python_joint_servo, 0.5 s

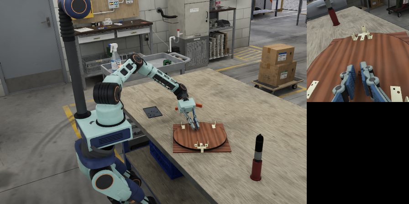R joints -50 80 -47 80 -4 69 124, 505 -41 804, -18 -88 -45, -98 20 0, 14. Torso joints 331. Base. Camera -314 -1274 1635, 38 83 -41, 90 -44 -6
arm.servo_j([-0.875, 1.405, -0.815, 1.390, -0.070, 1.199, 2.171])
arm.gripper.move(0.014)
torso.move(0.331)
base.move(0.000, 0.000, 0.000)

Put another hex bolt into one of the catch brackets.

arm.servo_j([-0.878, 1.481, -0.822, 1.320, -0.087, 1.266, 2.202])
